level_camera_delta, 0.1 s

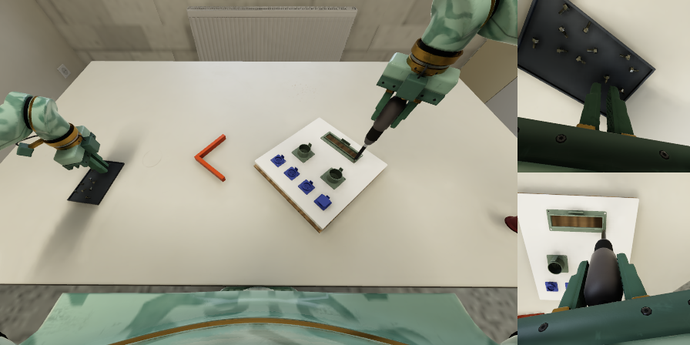R 296 303 338, 0 100 0, 82 0 -57, 34. L -486 485 322, 0 100 0, -24 0 97, 9. Base. Head 0 58. Camera 512, 0 85 53, 100 0 0

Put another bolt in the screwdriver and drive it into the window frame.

R500499500500500500466 L496509499500500500501 B500500500
